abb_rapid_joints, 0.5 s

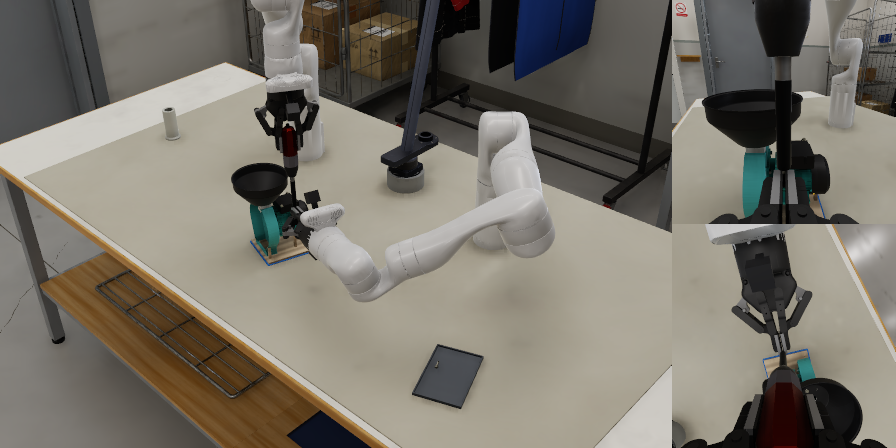R joints 39 39 -17 47 11 95 7, 460 79 338, 1 0 -100, 85 -52 0, 30. L joints -40 86 -67 89 -9 62 112, 467 101 165, -34 -93 -12, -94 34 0, 2. Camera 1416 1238 1095, -57 -61 -54, -71 70 -4
T_ROB_R: MoveAbsJ [38.9,38.9,-17.4,46.6,11.1,95.3,7.0], vmax, fine, tool0;
T_ROB_R: g_MoveTo 29.9;
T_ROB_L: MoveAbsJ [-39.8,86.2,-66.8,89.4,-9.0,61.6,112.5], vmax, fine, tool0;
T_ROB_L: g_MoveTo 1.9;

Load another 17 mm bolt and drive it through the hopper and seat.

T_ROB_R: MoveAbsJ [39.4,38.5,-16.5,47.1,11.0,94.8,3.4], vmax, fine, tool0;
T_ROB_R: g_MoveTo 19.2;
T_ROB_L: MoveAbsJ [-39.9,86.0,-66.9,89.5,-9.1,61.7,112.3], vmax, fine, tool0;
T_ROB_L: g_MoveTo 0.0;
